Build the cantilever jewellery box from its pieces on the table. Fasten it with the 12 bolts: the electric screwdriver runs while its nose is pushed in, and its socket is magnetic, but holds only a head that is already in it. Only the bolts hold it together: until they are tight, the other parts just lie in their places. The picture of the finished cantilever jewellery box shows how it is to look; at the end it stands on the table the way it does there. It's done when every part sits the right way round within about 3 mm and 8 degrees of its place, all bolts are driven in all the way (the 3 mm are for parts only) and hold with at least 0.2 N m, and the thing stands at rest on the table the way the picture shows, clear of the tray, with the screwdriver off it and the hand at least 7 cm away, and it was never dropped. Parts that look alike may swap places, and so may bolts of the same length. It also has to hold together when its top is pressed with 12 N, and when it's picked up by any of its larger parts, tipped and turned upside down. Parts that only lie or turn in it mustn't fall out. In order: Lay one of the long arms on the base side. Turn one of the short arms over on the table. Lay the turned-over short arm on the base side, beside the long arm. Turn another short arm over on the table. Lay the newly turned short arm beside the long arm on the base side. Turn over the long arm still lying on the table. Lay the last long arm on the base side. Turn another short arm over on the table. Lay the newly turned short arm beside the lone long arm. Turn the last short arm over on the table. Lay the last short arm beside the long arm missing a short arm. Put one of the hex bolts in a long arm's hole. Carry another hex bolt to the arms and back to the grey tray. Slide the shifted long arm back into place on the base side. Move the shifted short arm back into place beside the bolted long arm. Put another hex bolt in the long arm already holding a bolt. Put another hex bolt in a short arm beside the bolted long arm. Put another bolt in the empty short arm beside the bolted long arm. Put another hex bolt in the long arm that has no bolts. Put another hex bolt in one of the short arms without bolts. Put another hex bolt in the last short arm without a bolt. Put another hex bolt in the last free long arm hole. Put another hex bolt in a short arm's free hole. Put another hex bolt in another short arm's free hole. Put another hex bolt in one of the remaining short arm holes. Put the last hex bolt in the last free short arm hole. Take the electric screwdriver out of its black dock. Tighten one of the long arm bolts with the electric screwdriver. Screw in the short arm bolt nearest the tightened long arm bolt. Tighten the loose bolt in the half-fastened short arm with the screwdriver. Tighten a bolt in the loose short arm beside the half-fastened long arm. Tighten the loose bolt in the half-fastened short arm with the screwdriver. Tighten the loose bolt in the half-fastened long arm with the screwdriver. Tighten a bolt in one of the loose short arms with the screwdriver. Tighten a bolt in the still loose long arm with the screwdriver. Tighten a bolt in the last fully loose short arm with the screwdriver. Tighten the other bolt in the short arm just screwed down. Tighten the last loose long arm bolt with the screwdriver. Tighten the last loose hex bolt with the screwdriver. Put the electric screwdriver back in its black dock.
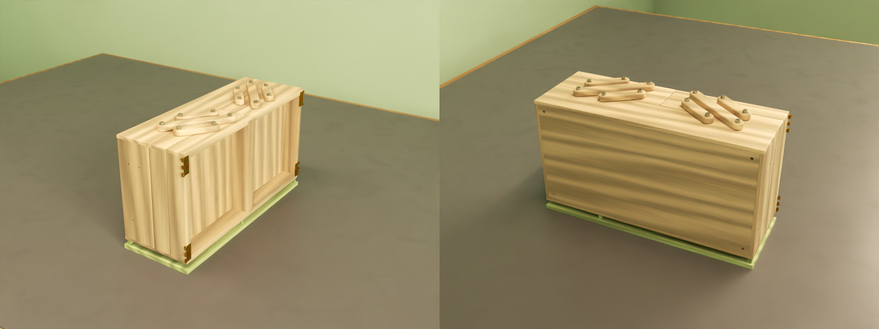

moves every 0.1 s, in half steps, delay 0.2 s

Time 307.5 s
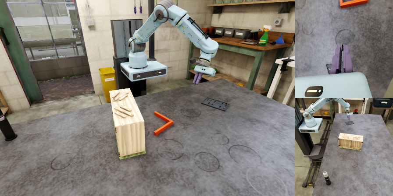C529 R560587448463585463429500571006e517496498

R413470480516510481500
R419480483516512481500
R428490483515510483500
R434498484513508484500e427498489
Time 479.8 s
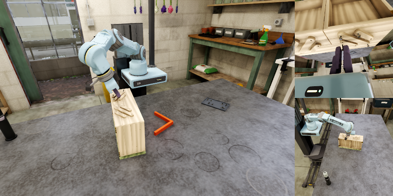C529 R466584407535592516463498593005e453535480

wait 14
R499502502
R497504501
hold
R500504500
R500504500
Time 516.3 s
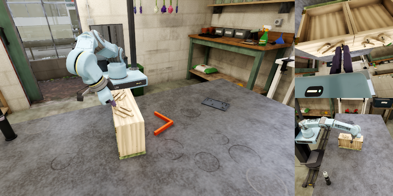C529 R464585389537591521463494593005e431534459

hold
R500502500
hold
hold
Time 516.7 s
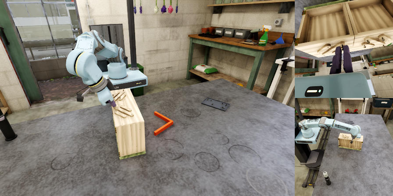C529 R464585389537591521463494593005e431534459

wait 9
R500502500501500498500
R500504500502500496500
R498506499502500496500
R500506500
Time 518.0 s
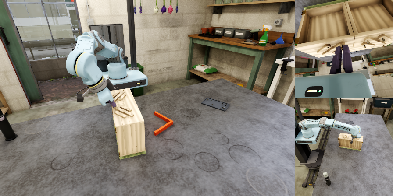C529 R464586389538590521463494593005e431535458

R500506500
R500506500
R500504500498510499500
R500504500500524500500
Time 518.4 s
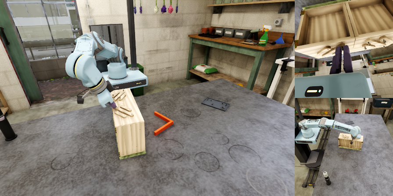C529 R464587389539589521464494593005e431535458

R499504502500532500500e467472517
R499504502500536500500
R499504502500536500500
R501504503502536501500
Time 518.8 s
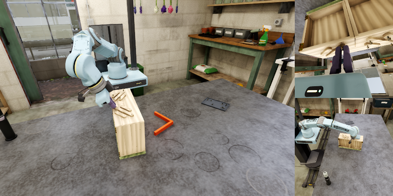C529 R464587389544589510487495599005e424529462

R501504503502536501500
R502504501502536501500
R502504501502534501500
R502504501502534501500
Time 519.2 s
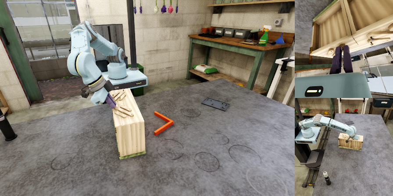C529 R464587389545589500510494599005e421522466

R500504500500536500500
R500504500500536500500
R500504500502534501500
R502504501502534501500
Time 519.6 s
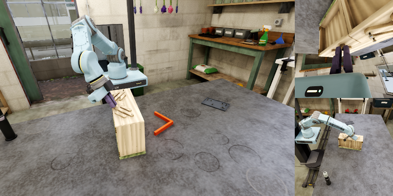C529 R464587390544589488536495593005e421516470

R502504501500536500500
R502502501502536501500
R502502501502536501500
R502502501500534500500
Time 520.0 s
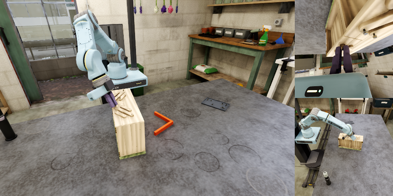C529 R465587390539589477559494580005e424510474

R502502501500534500500
R502502501502536501500
R502502501502536501500
R502502501501534498500
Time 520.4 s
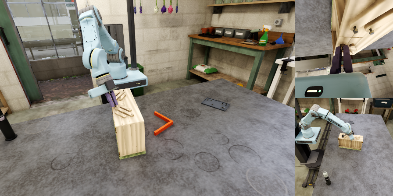C529 R465587390530589467581495559005e430505477

R500502500501526498500
R500502500
hold
hold
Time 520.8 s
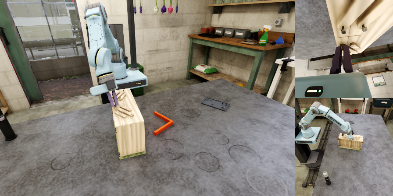C529 R465587390526589463588494546005e435502479

hold
hold
hold
hold
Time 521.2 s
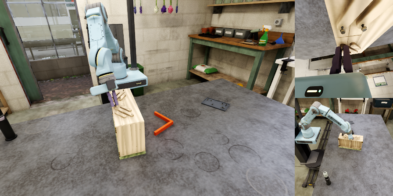C529 R465587390526589463588494546005e435502479

hold
hold
hold
hold
hold
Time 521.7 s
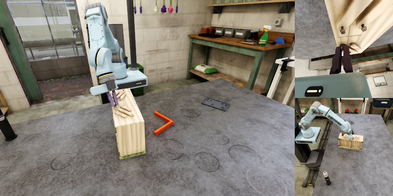C529 R465587390526589463588494546005e435502479

R500500500
R500498500
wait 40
R500498500500500500514
R500498500500500500504
hold
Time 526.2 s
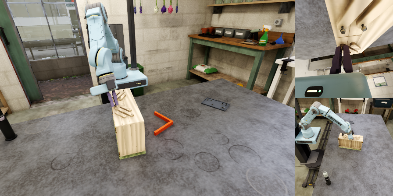C529 R465587390526589463588494547010e436503479

hold
R499498502
R501492503
R504482502
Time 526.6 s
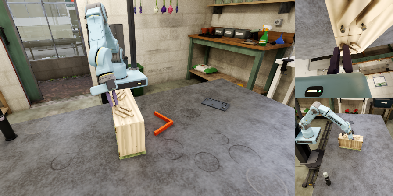C529 R465586390526589463588494546010e435502479

R504466502
R501458503
R500462500
R499474497
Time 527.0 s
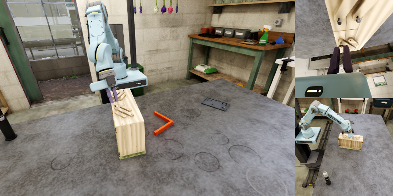C529 R466579391526589463588494546010e436500481

R501482498
R500490500
R501496498
hold
